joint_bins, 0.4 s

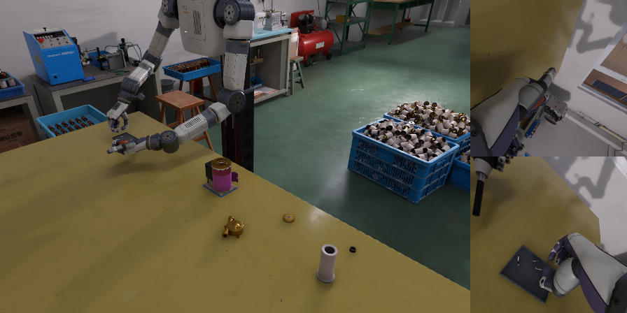R joints 9 36 -42 104 8 -55 42, 480 -175 43, 3 1 -100, 99 15 3, 5, tips 17 32 107, 18 61 108, 6 43 74, -10 40 66, -21 39 59. L joints 8 3 -8 68 113 -38 40, 601 57 149, 42 -74 53, -67 14 73, 0, tips 65 -95 80, 22 -51 83, 5 -48 82, -12 -44 79, -30 -50 79. Torso joints 810. Base. Camera 1021 1235 712, -58 -64 -50, -73 68 -2

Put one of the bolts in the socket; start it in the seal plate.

128 128 128 128 128 128 128 0 128 132 128 128 132 131 128 128 129 128 128 129 128 129 128 128 128 128 128 128 128 128 0 128 128 128 128 128 128 128 128 128 128 128 128 128 128 128 128 128 128 128
